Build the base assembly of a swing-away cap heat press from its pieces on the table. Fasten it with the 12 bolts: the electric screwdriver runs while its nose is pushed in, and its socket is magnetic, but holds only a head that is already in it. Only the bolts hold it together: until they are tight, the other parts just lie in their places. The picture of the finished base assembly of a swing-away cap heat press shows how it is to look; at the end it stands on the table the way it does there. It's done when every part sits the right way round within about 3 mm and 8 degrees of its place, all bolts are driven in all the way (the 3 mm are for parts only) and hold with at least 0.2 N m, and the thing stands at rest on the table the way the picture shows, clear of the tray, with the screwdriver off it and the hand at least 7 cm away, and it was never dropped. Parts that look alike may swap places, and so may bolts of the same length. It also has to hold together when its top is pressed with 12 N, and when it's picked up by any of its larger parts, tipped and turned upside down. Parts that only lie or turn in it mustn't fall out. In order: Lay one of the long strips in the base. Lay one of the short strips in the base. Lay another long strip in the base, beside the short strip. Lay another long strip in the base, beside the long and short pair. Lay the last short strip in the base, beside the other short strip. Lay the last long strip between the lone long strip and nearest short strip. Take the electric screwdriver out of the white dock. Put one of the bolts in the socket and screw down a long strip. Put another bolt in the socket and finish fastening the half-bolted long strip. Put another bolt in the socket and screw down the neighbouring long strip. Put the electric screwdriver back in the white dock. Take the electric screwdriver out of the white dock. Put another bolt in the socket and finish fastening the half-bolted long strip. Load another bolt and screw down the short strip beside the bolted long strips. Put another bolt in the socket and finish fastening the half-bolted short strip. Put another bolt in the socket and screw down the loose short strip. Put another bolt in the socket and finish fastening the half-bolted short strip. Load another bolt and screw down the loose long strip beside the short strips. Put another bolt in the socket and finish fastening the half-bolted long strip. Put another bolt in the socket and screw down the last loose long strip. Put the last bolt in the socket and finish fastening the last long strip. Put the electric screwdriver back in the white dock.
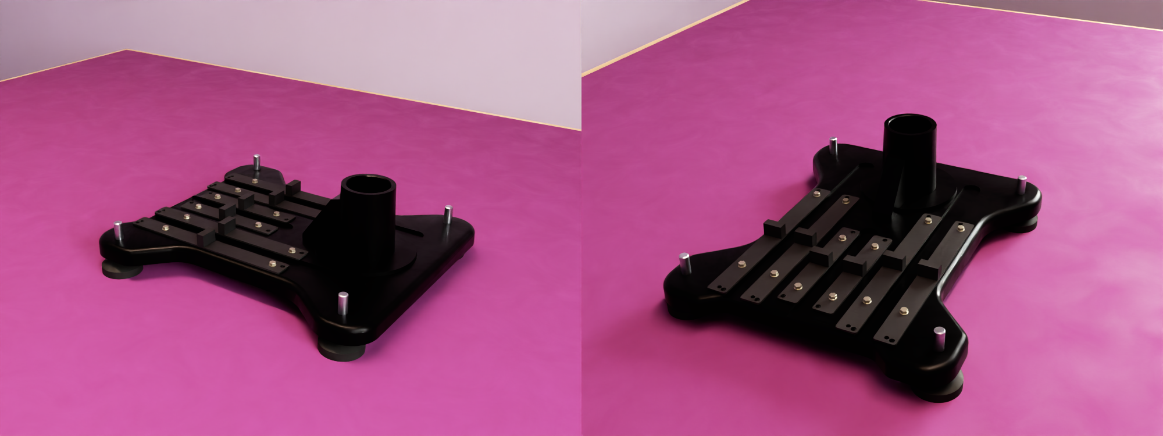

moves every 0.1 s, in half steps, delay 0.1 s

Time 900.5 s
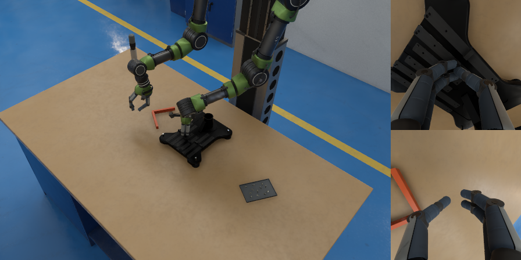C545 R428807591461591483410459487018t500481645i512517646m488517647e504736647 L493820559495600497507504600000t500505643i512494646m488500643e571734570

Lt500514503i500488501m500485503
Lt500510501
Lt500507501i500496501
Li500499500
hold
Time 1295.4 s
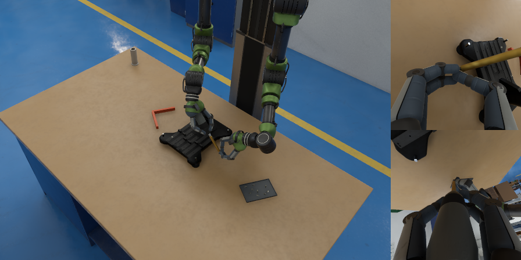C545 R519784530554570453580476555017t500477644i512514646m488508645e514745652 L535809515431572497460465585000t500503628i512497630m488497630e596745581

R501500504500500500500
R501500504495494503500
R500500502493490507500
R500498502490488508500 Lm500504498
R502498502490486510500
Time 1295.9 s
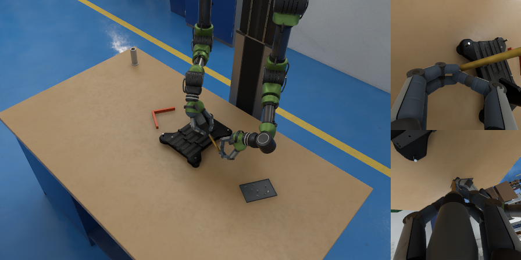C545 R519784530554570453579478557017t500477644i512514646m488508645e514745652 L535809515431572497461465585000t500503628i512497630m488497630e596745581

R504498503490488508500
hold
R504500503500500500500
R502500500505506495500
R502500500507508493500
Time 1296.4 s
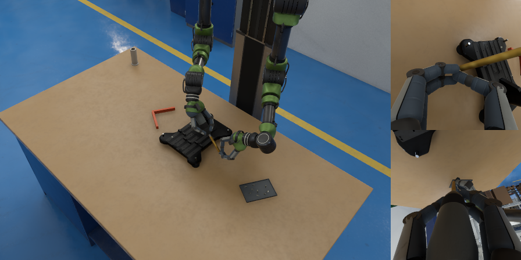C545 R520784530553570453577483562017t500477644i512514646m488508645e515745653 L535809515431572497460465585000t500503628i512497630m488497630e596745581

R502498500 L500496502
R502498502
hold
hold
R502498502
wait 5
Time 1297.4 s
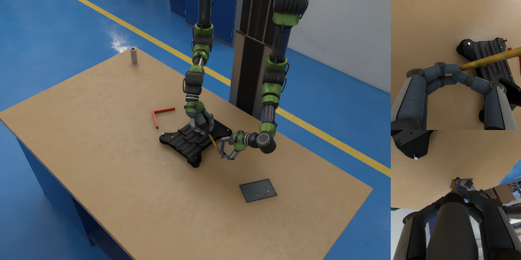C545 R519784530554570453578480559017t500477644i512514646m488508645e514745652 L535809515431572497461465585000t500503628i512497630m488497630e596745581

hold
Lm500503499
Lt500499499i500502499m500502499
Lt500499500i500501499m500501499
Lt500500501i500501500
Lm500501500
Lt500501501i500501500m500501500
Li500500499
Lt500502501m500501500
